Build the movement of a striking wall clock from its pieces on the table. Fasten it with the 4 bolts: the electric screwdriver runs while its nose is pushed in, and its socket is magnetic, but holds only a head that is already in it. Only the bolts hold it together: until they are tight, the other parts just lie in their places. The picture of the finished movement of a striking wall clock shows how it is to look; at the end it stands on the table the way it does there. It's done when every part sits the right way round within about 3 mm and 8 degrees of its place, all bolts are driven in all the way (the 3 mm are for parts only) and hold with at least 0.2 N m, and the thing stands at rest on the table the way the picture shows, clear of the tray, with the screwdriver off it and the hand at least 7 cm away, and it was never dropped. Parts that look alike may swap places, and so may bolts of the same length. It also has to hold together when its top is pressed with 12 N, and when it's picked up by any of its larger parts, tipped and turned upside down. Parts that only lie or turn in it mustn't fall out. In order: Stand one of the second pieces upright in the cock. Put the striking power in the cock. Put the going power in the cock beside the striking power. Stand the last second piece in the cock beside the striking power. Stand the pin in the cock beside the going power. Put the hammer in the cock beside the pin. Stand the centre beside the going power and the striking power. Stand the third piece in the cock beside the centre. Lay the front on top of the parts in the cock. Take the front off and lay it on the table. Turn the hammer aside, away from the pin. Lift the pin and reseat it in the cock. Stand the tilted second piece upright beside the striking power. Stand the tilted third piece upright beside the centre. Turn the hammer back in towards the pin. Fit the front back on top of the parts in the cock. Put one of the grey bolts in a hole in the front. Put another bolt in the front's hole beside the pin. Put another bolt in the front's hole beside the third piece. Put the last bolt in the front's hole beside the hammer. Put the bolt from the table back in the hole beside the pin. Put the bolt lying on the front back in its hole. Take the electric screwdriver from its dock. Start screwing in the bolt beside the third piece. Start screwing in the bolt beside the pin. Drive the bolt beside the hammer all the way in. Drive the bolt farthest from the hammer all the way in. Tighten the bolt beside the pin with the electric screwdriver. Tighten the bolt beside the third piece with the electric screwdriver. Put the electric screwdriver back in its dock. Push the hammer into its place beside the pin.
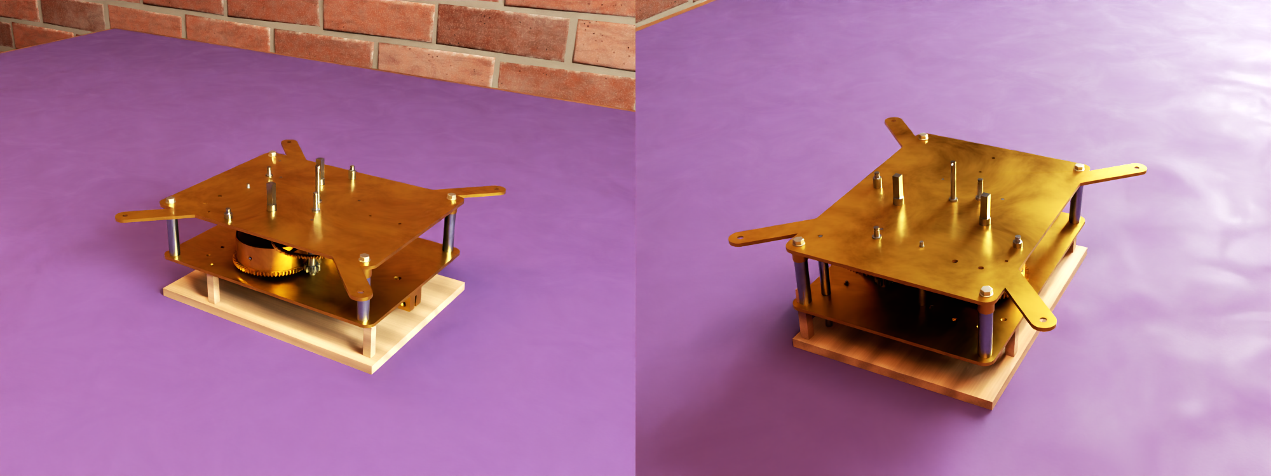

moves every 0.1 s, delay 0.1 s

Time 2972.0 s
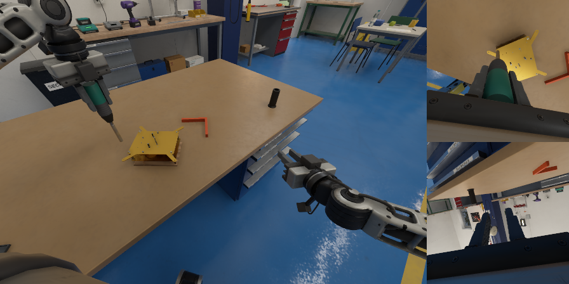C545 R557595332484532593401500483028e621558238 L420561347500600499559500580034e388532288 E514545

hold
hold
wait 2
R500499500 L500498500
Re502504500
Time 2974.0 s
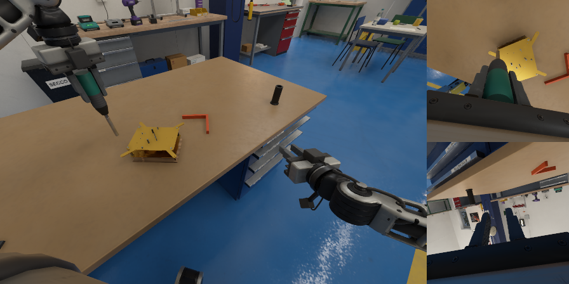C545 R556589333483531593402500483028e622555238 L419555346500600499559501581034e389529290 E514545

R475500512500493500500 L472500483500493500500 B520501555
R476500510500494500500 L475500483500494500500 B522501561
R484500506500496500500 L483499487500496500500 B521501559
L494498495 B519501551
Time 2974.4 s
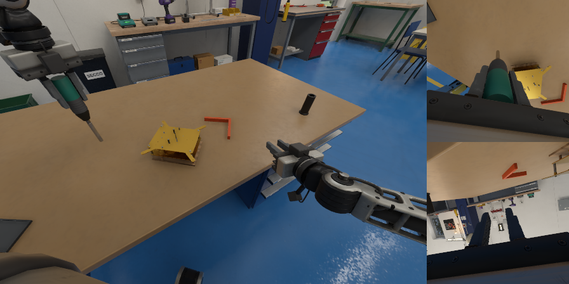C545 R546589337475531592403499474028e619557242 L409555339500600500552500585034e384529282 E514545

R506500498500501500500 L506499504500501500500 B514501538
R517500493500504500500 L517498512500504500500 B507500520
R524500488500506500500 L526498517500506500500
R525499487500506500500 L528498516500506500500
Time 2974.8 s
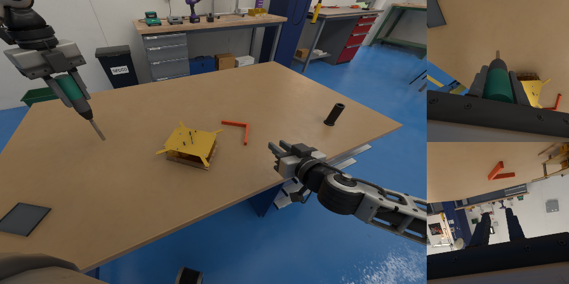C545 R550589336478532592403500477028e619556244 L413555342500600499555501584034e384529282 E514545

R519500491500505500500 L520499512500505500500
R509500496 L509499507
hold
L501499500
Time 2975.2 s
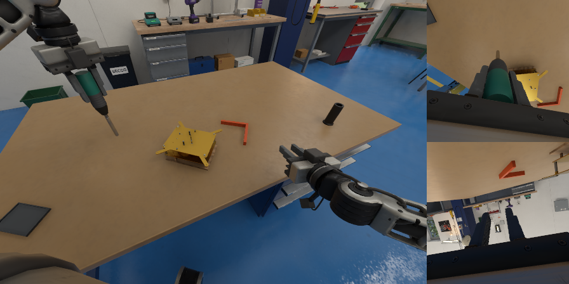C545 R557589332483532593402500483028e622555239 L420555347500600499559501581034e389530289 E514545

R500500500
hold
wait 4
R494500499500498498506 L507500501500503500500
R483499497501494493500 L521503503500509500500e506496507
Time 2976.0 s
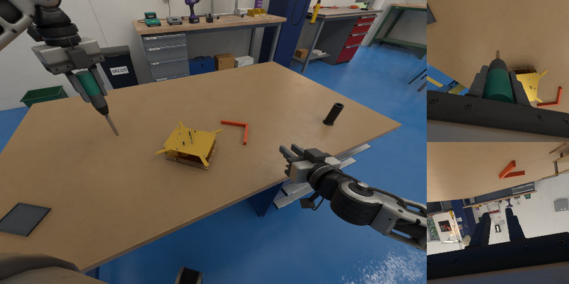C545 R557589332483532593402500483028e622555238 L420555347500600499559501581034e389530289 E514545

R474500496503491488509 L533505504500514500500
R469501497504490486500 L539506503500516500500e512494514
R468503497504490486506e491509520 L540507503500517500500
R468502496504490485500 L540506503501517500500e517499516
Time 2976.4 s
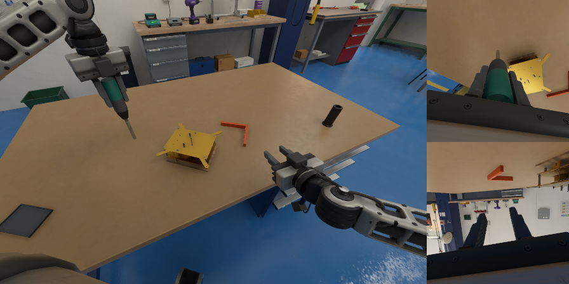C545 R545591331477531592406518470047e619557244 L435560348500600499575501566034e393531294 E514545

R468502495504489485507e490505520 L539507503500517500500
R467500496505489486500 L537506503501517499500e518497515
R468503496505489486506e488505521 L530510502500513500500
R469498497507489486500 L518512501500507500500e507497505
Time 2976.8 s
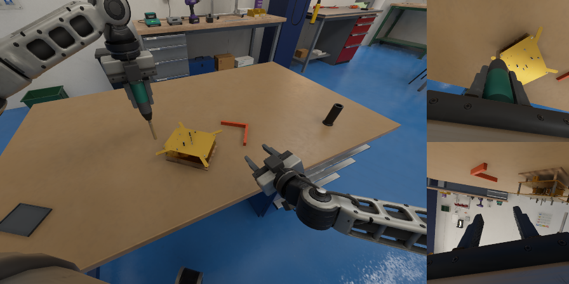C545 R530591329469531590419540458060e614559252 L451563350500600500589500545034e401531302 E514545

R470501496506490487507e487502520 L507514500
R469498497507490487500 L501505501e498498499
R469501496507490487507 L500501500500500499500
R470498497508490487500
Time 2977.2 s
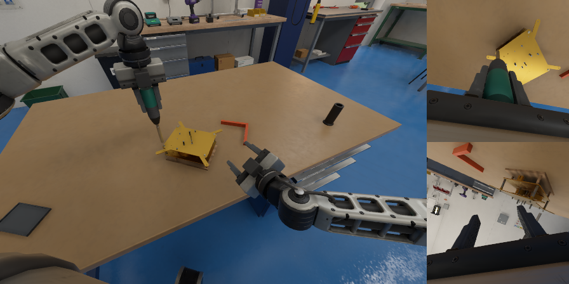C545 R517590328461529587437560452074e608558261 L454566350500600499591500541034e403530303 E514545

R469501495508490487506
R469501496508490487500
R469500496509490487507
R469498497510490488500 L500499500
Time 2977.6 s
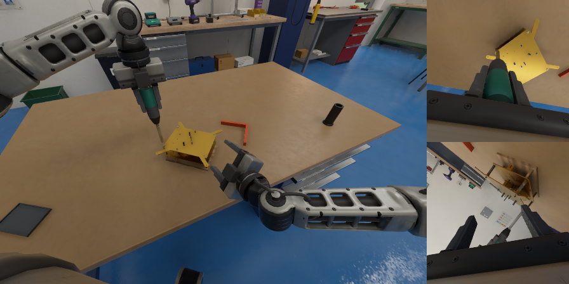C545 R503591326453527584458577452087e599558270 L454566350501600499591500541034e403530303 E514545

R469498497510491488506
R469499496510491488500
R469499495510491488507
R468500494511492488500
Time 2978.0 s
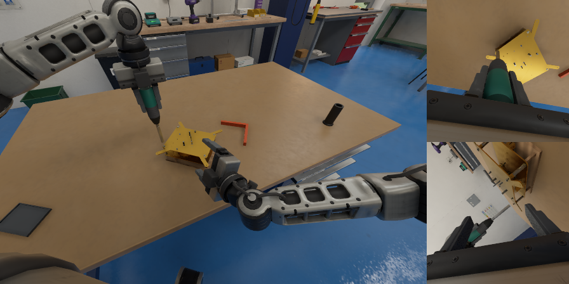C545 R490590325446523581480590461100e590557277 L454566350501600500591500541034e403530303 E514545

R467501494511492488507
R467501495511492489500
R470503499510493491500
R475507507507495494500
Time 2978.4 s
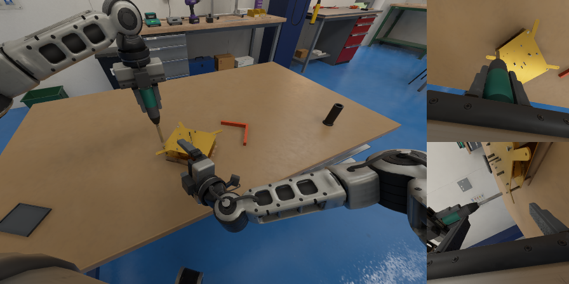C545 R475590323440519578500597476107e577555283 L454566350501600500591500541034e403530303 E514545

R479511513503497497500
R483513517501499499500
R485513518
R487513517
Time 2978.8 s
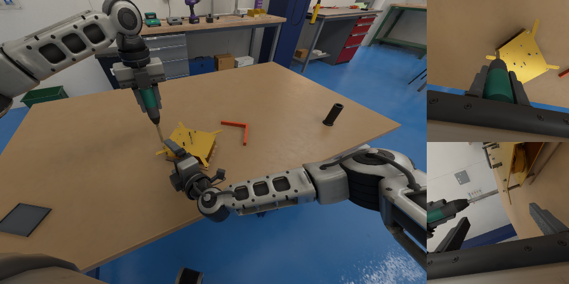C545 R466595329438518577505598481107e568557285 L454566350501600500591500541034e403530303 E514545

R490511513
R495505506
hold
hold
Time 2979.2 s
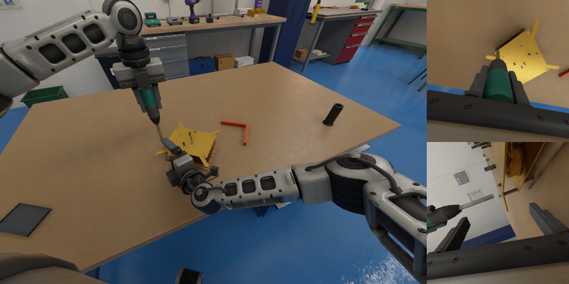C545 R463599334439518577505598481107e562560285 L454566350501600500591500541034e403530303 E514545

hold
hold
hold
R500500500
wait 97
L500499500500499500500
L501500499500493500500
L501500498500487501500
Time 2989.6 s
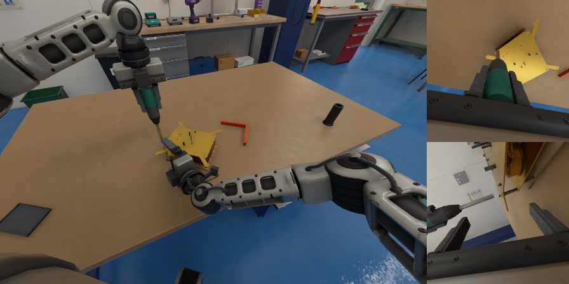C545 R463599333438518577505598481107e562559285 L454566350501600499590500543034e403530303 E514545

L502500498500483501500
L502500498500482500500
L502500498500482500500
L501500498500482500500
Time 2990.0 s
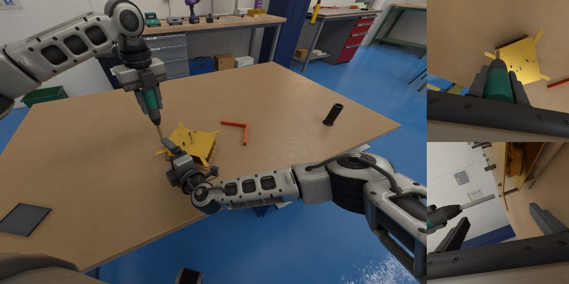C545 R463599333438518577505598481107e562559285 L455567349500600500576500565034e403530303 E514545

L501499498500482500500
L501499498500482500500
L501499497500482500500
L501500497500482500500
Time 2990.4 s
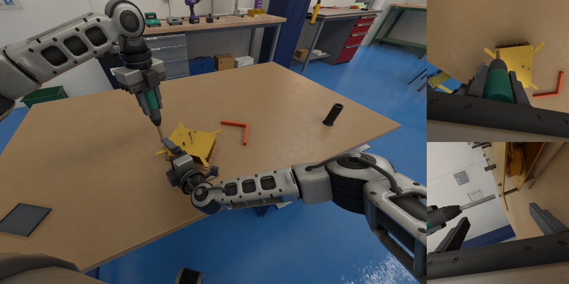C545 R463599333438518577505598481107e562559285 L456567349500600500556500583034e403531303 E514545

L501500498500484500500
L501500498500487500500
L501501499500493500500
L500502500500497500500
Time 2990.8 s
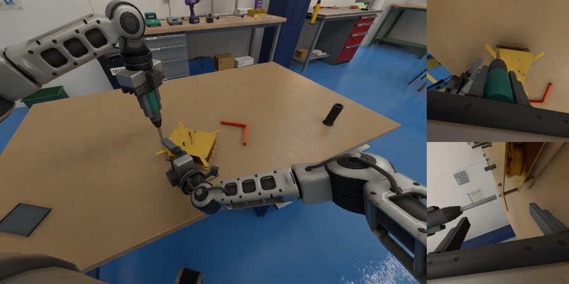C545 R463599333438518577505598481107e562559285 L456568348500600500536500593034e403531303 E514545

hold
hold
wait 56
L500500500500505500500
L500500500501511500500e499497499
